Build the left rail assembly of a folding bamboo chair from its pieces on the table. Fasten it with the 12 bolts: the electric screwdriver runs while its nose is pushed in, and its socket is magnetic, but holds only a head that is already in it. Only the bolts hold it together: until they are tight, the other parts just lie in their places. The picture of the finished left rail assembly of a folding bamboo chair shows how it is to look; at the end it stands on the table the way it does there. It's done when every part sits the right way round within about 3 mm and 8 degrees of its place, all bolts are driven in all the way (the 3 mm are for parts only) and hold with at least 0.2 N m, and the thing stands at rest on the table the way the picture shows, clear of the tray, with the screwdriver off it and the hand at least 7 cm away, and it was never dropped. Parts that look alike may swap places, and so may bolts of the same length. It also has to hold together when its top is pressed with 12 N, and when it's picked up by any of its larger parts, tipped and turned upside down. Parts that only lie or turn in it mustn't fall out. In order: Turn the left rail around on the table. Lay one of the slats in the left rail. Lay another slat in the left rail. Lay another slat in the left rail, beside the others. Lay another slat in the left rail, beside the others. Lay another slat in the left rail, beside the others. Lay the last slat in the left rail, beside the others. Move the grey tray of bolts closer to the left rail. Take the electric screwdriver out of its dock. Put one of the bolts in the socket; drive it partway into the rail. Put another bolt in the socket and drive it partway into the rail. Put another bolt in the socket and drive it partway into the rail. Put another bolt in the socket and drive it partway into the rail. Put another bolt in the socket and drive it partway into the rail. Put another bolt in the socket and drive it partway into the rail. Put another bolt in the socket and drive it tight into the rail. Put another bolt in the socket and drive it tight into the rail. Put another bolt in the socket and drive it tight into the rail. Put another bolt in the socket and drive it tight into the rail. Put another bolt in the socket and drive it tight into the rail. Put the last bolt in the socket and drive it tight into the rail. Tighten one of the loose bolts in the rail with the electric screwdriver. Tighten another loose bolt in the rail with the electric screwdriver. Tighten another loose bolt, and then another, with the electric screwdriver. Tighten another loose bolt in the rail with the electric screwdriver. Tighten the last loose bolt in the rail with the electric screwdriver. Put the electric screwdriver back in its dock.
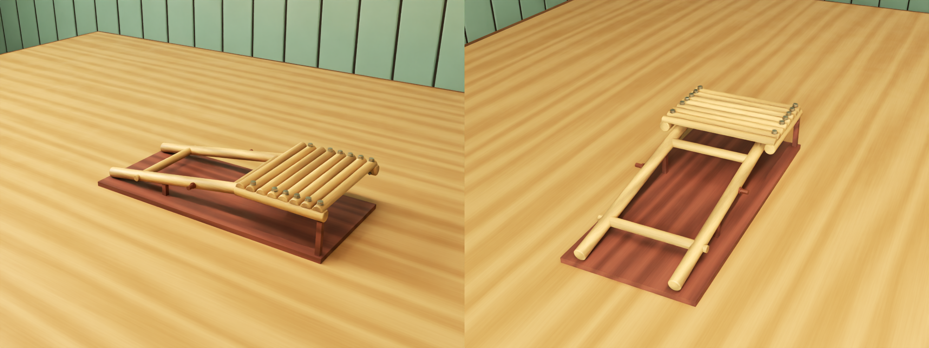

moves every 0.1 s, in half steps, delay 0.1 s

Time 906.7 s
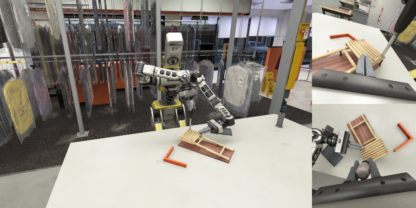C520 R560606508525592469422500437028e475543531 L571641496406527477476500597002e623621580

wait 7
R500506498
R500502498
R500498498
R500490500
R500478500
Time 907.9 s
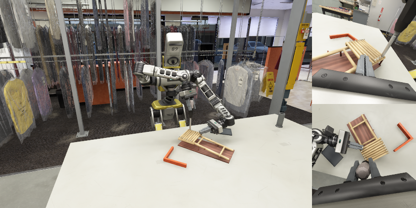C520 R560605508525592470422500437028e475542531 L571641496406527477476500597002e623621580

R502458500 L500508500
R508444502e506474512 L502502502
R518442502 L508494504500500498500
R536438508 L516486516498500502500
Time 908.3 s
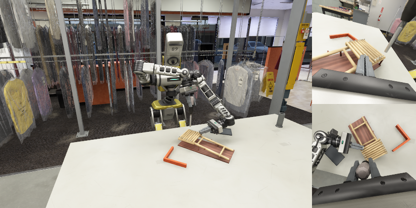C520 R560598508525592470422501437028e475539532 L571641496407527477476500597002e624621580

R552442514 L524478528498500508500
R566456516e564480512 L532478546498500512500e524518546
R572470516 L534476560496502514500
R566482514 L530478564496502514500
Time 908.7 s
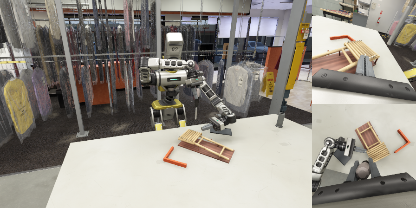C520 R573585511524592470422500437028e490534536 L577636504405521476476500597002e630625591

R552492512 L524478558498500512500
R534498506 L514482542498500508500
R520502502 L506488526
R508502500 L502494512500502502500
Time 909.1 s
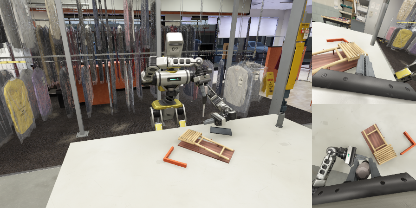C520 R583584513525592470422500437028e498535537 L582632515404514476476500597002e634626601

R502500500500500498500
hold
hold
hold
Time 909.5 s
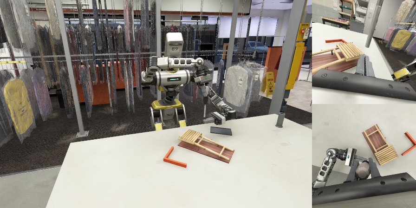C520 R584584513525592470422501437028e498535537 L582631516404513477476500597002e634626601

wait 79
R500502502
R500510502
R498518500e498500500
R496524500
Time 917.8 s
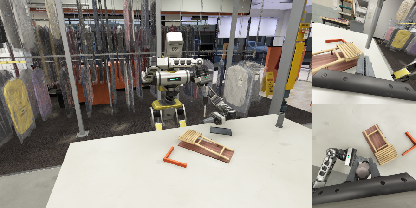C520 R584586514525592470422501437028e498535537 L582632516404513477476500597002e634626601

R498520500
R500514500
R500510500
R500508500
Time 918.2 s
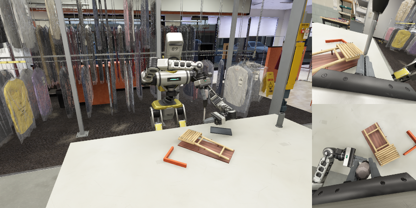C520 R583590513525592470422501437028e498536536 L582632516404513477476500597002e634626601

R500510500
R500512500
R500512500
R500510500
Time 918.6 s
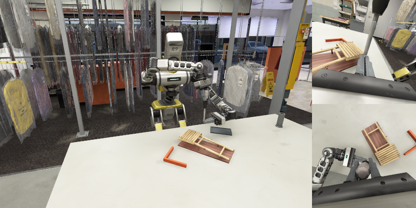C520 R584591513525592470422501437028e498537536 L582632516404514477476500597002e634626601

hold
hold
R500502500
R500496500
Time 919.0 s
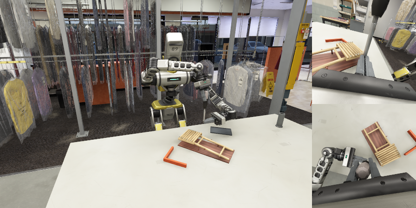C520 R584592513525592470422501437028e498537535 L582632516404514477476500597002e634626601

R500492500
R500494502
R500494502
hold
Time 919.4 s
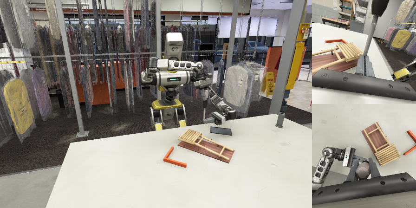C520 R583591513525592470422501437028e498537536 L582631516404513477476500597002e634626601

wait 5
R500496500
hold
hold
L500504502500500500514
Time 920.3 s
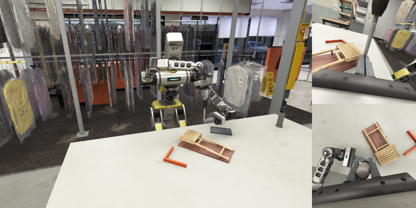C520 R584590513525592470422501437028e498537536 L582631516404513477476500597002e634626601

L500504502500500500512
hold
hold
hold
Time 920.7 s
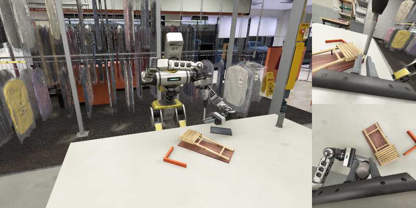C520 R584590513525592470422501437028e498537536 L582632516404513477476500597014e634627601

L506498502
L516496504
L534494506
R498498500 L548494508500500500495
R486500498 L556496512
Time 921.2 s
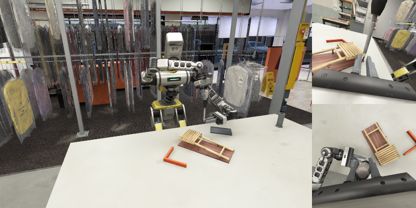C520 R584590513525592470422501437028e497537536 L587631517404513476476500597014e637625602

R470500496 L556498514500500500497
R450502496e450492494 L544498512
R432508496 L530500508
R422516492 L516500504
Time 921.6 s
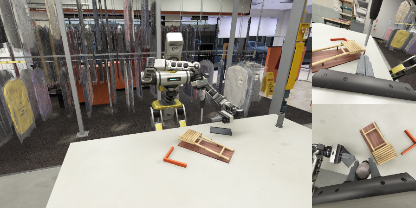C520 R577591513526592470422501437028e491536535 L597630519404513476476500597000e639623604

R422524486e426506496
R438528488
R456526494
R472522496500500502500
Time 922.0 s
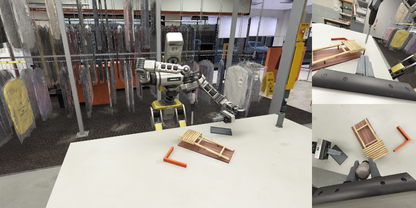C520 R560596510526592470422501437028e474538533 L599630520404513477476500597000e640623604

R482516498
hold
R498502500
hold
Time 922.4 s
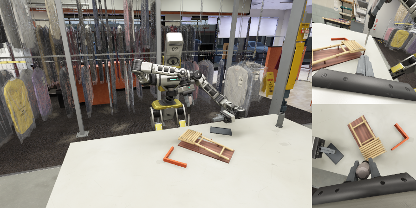C520 R557600509525592470422501437028e472539533 L599630520404513477476500597000e640622604

R500498500
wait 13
R500502500
R500506500
R500508500
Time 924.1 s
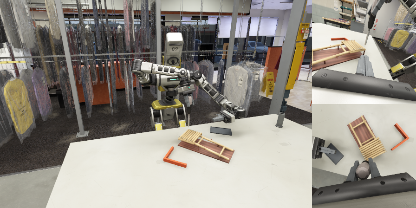C520 R557600509525592470422501437028e472539532 L599630520404513477476500597000e640623604

R500508502
R500508502
R500506500
R500504500
